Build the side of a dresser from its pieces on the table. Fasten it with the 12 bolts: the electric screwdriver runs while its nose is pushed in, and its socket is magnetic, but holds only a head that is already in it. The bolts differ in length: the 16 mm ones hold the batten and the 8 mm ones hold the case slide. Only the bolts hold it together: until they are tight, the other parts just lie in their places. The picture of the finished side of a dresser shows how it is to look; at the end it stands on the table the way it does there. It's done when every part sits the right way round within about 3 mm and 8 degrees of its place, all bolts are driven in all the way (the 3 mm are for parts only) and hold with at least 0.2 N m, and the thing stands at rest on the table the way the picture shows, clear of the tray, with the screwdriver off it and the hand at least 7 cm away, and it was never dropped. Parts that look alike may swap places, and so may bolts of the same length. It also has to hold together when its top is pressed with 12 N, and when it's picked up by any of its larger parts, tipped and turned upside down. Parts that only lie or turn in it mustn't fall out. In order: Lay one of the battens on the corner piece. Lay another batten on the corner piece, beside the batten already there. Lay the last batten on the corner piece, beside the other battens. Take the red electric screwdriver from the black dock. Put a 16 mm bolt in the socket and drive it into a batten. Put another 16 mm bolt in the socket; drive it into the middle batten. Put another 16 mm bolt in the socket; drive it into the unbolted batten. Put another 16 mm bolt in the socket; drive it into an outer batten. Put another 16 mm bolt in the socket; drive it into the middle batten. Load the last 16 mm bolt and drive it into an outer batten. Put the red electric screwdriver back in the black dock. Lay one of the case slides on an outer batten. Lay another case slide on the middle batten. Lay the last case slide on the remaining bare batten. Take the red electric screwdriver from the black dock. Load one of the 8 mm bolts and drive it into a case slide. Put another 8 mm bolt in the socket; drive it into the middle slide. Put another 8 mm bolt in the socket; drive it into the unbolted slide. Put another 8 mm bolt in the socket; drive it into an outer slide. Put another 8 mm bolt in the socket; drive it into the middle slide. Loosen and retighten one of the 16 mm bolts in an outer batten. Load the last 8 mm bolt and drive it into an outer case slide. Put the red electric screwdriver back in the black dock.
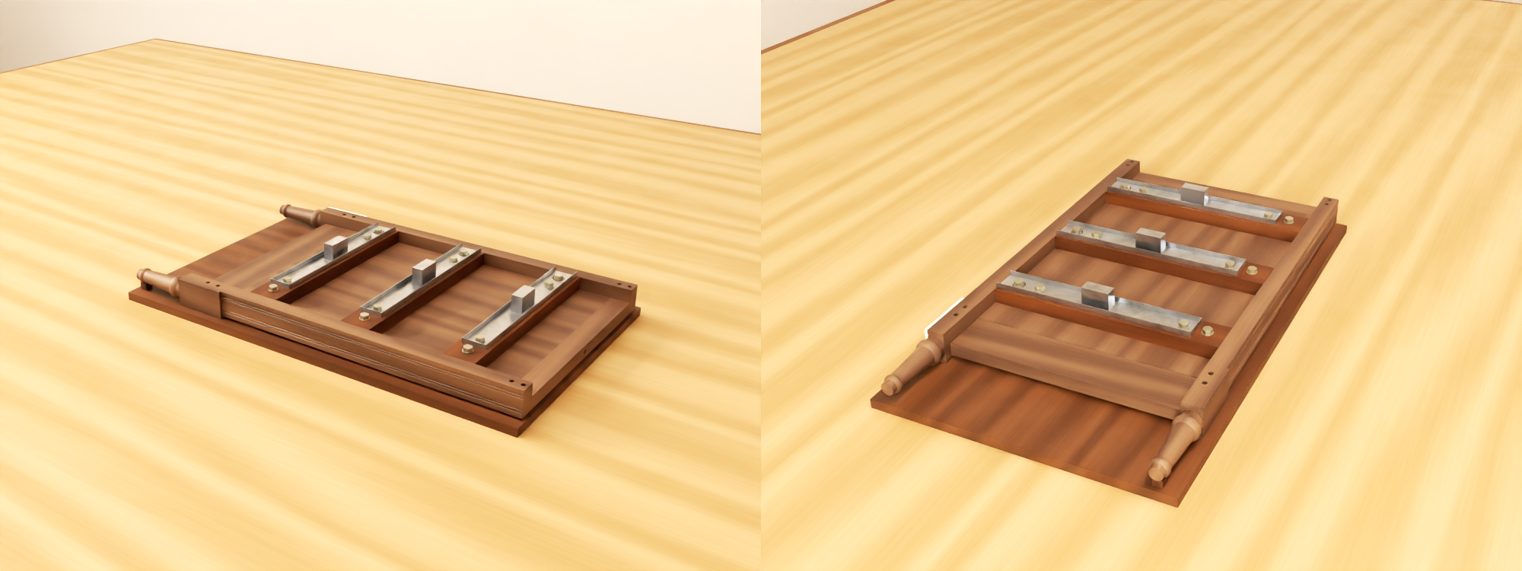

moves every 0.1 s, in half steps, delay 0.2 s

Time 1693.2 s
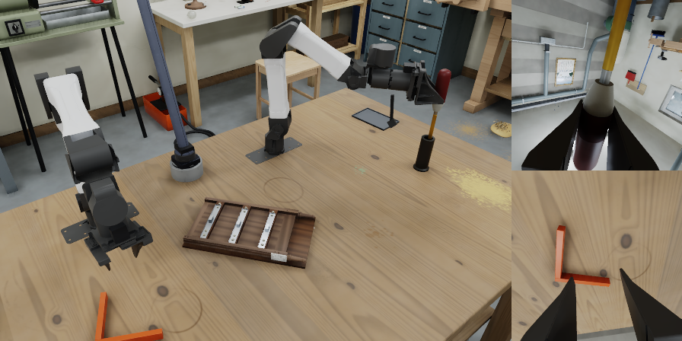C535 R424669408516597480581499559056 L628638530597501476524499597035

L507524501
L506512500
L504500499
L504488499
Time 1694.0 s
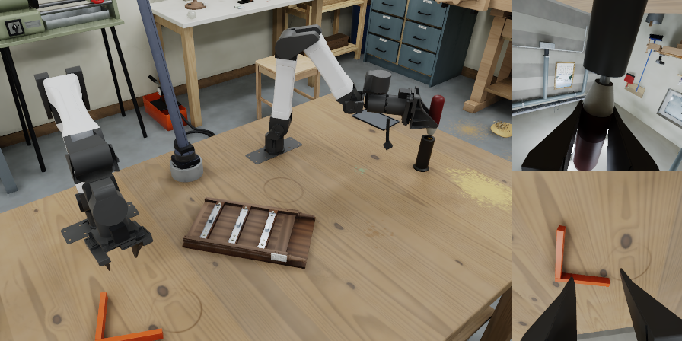C535 R424669408516597480581499559056 L628655530597501476524499597035

L504462499
hold
hold
hold
hold
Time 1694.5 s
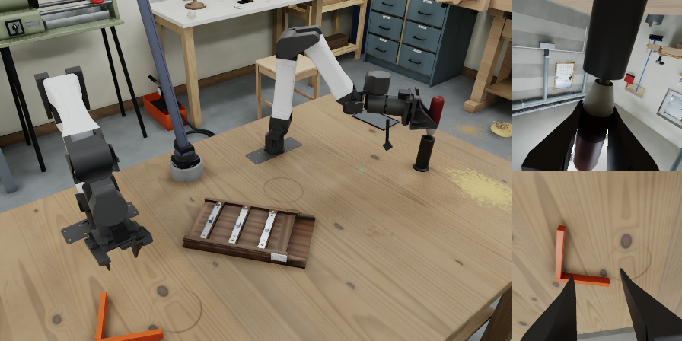C535 R424669408516597480581499559056 L628656530597502476524499597035

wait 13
L504462499
L503470497494500486500
L499476496496500487500
L500480497496500487500
L503478497
hold
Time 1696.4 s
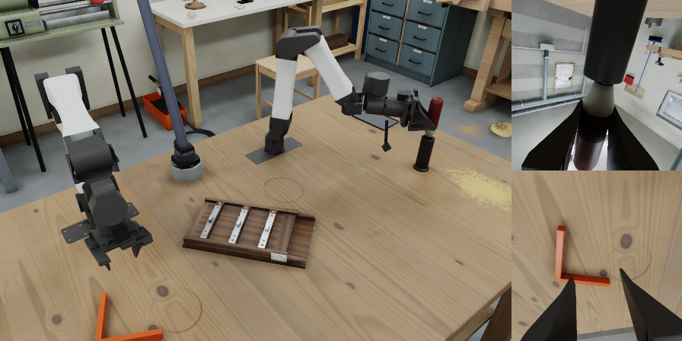C535 R424669408516597480581499559056 L627658530597502476524500597035

L506464497
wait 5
L506464497
L506466497
L506470497496500487500
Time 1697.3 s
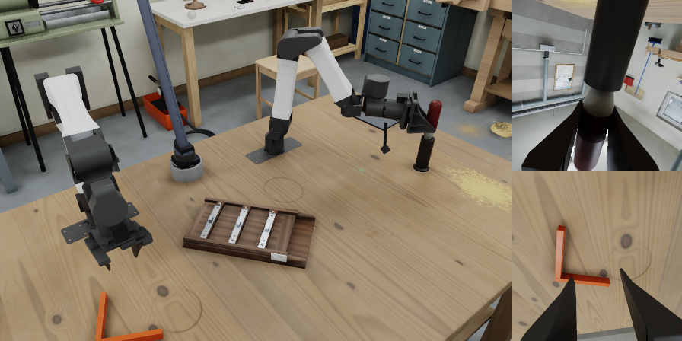C535 R424669408516597480581499559056 L627659530597503476524500597035

L506478497
L503488497497500492500
L501494499499500496500
L500500500499500499500
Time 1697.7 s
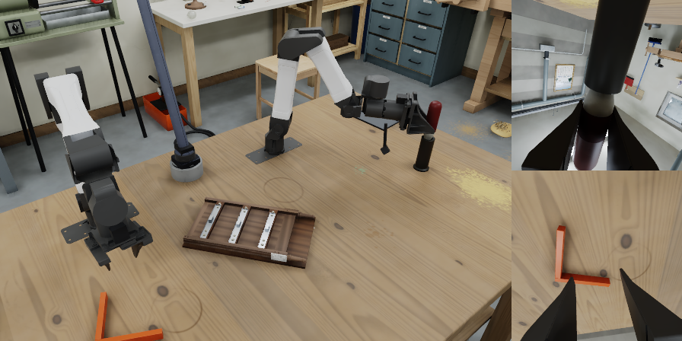C535 R424669408516597480581499559056 L627660530597503476524500597035

L500504500500500500500
L499506499
L499504499
hold
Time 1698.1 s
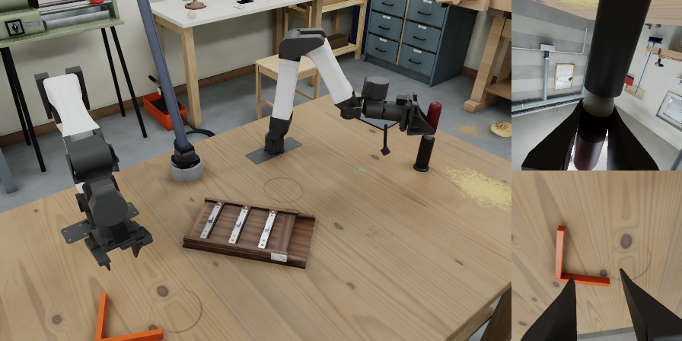C535 R424669408516597480581499559056 L627660530597502476524500597035

hold
hold
hold
hold
hold
hold
hold
hold
hold
hold
hold
hold
hold
hold
hold
hold
hold
hold
R499500499
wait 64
L499504499
hold
L496506499500500503515
hold
L486506500500500503525
L473502505
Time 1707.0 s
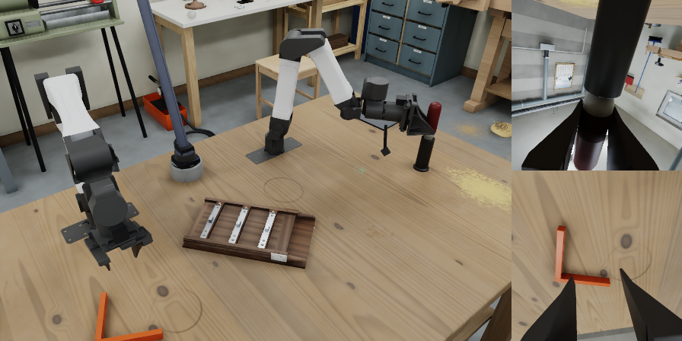C535 R424669408516597480581499559056 L627660530597502476524500597037

L458502509
L445500514
L441504507501504504500
L446512492504508513500
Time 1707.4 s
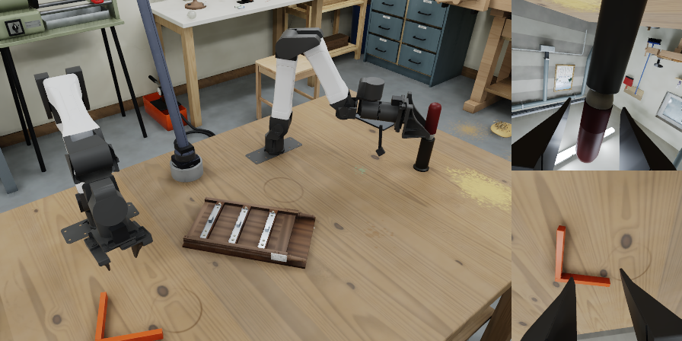C535 R424669408516597480581499559056 L622661530597503476524500597062

L457526467509512525500
L467534440516520538500
L465536419522526549500
L452530409528530555500
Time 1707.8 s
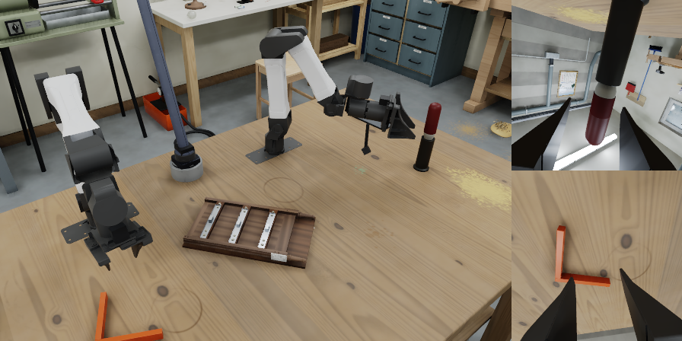C535 R424669408516597480581499559056 L613663529595511472528500596062

L435522412531532555500
L415514423533534555500
L400510439535534553500
L386510456538534553500
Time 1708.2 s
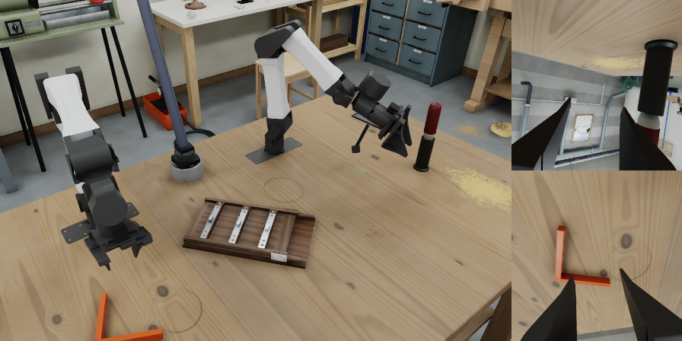C535 R424669408516597480581499559056 L604669512579546460547497588062

L378508471540534550500
L375504485540532547500
L381496496537530542500
L391490509534526536500
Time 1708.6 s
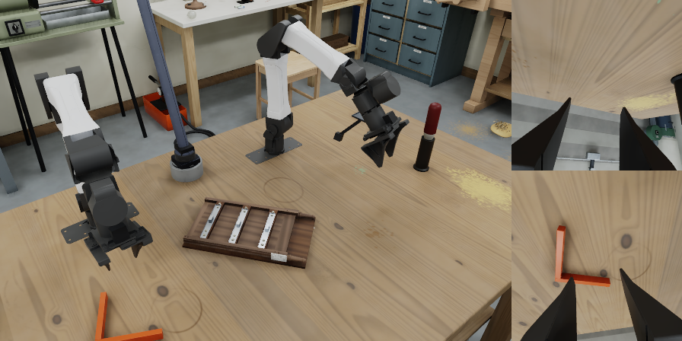C535 R424669408516597480581499559056 L584671503548578461566497575062

L410486513530522529500
L437484511523516519500
L463488506514510511500
L483494503506506506500
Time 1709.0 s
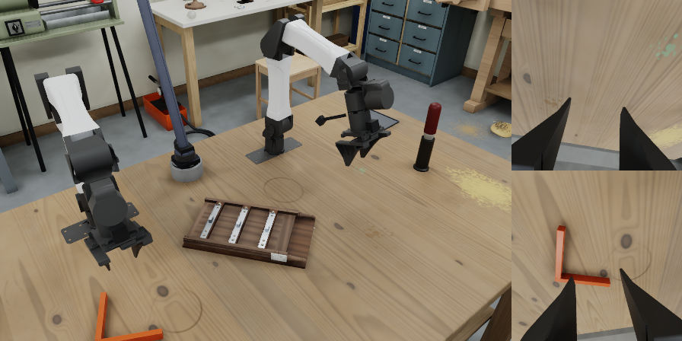C535 R424669408516597480581499559056 L563669503521594474579500562062

hold
hold
hold
hold
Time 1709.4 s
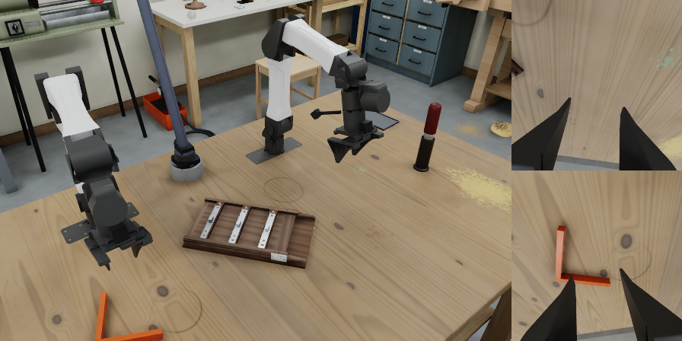C535 R424669408516597480581499559056 L558668504515597479581500558062

hold
hold
hold
hold
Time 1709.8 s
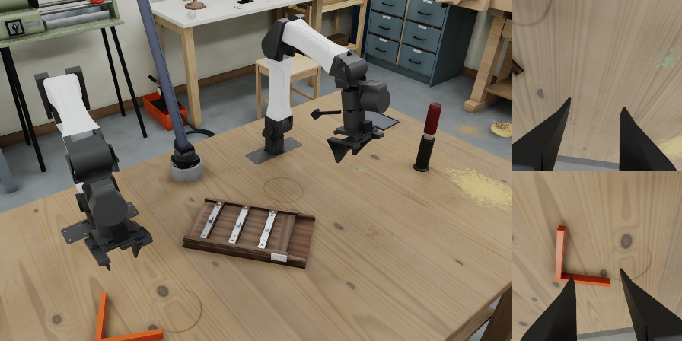C535 R424669408516597480581499559056 L558668504515597479581500558062

hold
hold
hold
hold
